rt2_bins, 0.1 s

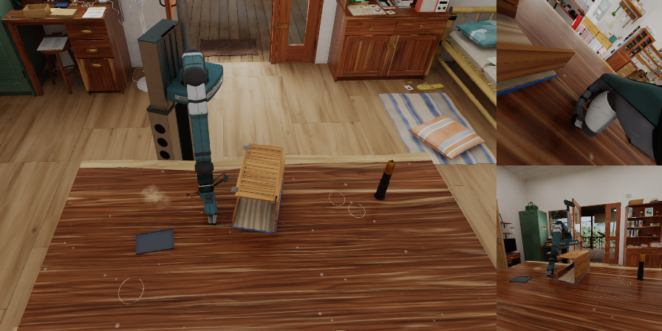R 387 -575 -2, 9 -10 -99, 43 -89 13, 0, tips 17 39 106, 19 52 108, 7 44 68. Base. Camera 843 -1481 1282, -23 69 -69, 94 33 1

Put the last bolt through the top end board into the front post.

0 128 128 129 128 128 128 254 128 128 128 128 128 128 128 128 128 128 128 128
